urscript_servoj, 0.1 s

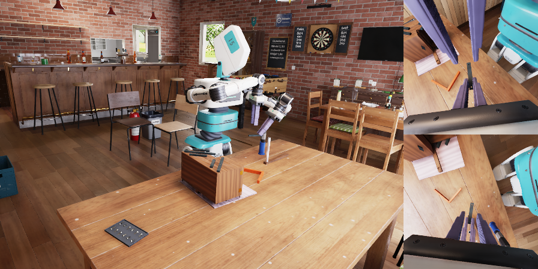R joints 101 17 -79 103 -76 101 -151, 371 -17 1042, 0 1 -100, -86 51 0, 35. L joints 65 29 -54 99 -80 95 126, 393 25 973, -29 -49 -82, -86 50 0, 13. Torso joints 352. Base. Camera 1383 -1339 1457, -71 64 -30, 66 75 4
servoj([1.7616, 0.2966, -1.3786, 1.8051, -1.3285, 1.7607, -2.6273]) # right
rq_move(185) # right
servoj([1.1305, 0.5081, -0.9506, 1.7254, -1.3898, 1.6595, 2.2048]) # left
rq_move(230) # left
set_torso([0.352])
set_base([0.000, 0.000, 0.0000])

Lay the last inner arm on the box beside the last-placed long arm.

servoj([1.7327, 0.3005, -1.4007, 1.8295, -1.3658, 1.7361, -2.6277]) # right
rq_move(243) # left
set_base([0.000, 0.000, -0.0003])
